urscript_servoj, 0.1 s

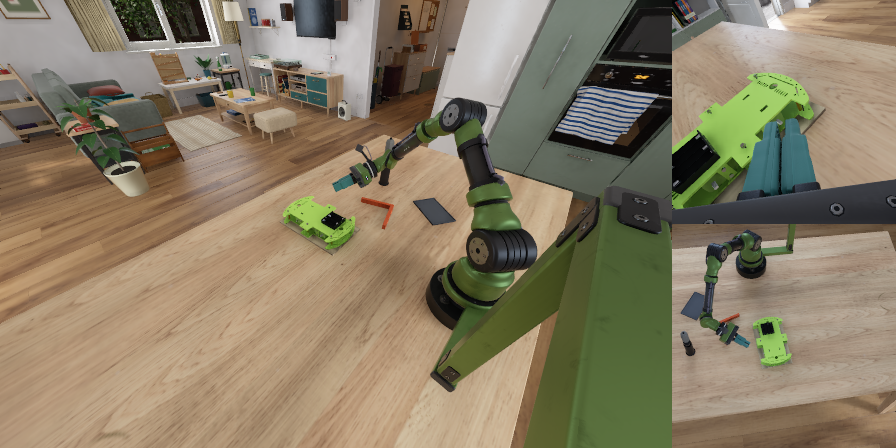R joints 42 52 15 88 43 78 35, 517 -86 94, 49 79 -38, 80 -58 -16, 6. Camera 37 439 553, 50 -54 -67, -73 -68 0
servoj([0.7406, 0.9082, 0.2638, 1.5273, 0.7546, 1.3614, 0.6061])
rq_move(239)

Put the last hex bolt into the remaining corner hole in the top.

servoj([0.7055, 1.0446, 0.3601, 1.3881, 0.7773, 1.4147, 0.4907])
rq_move(255)
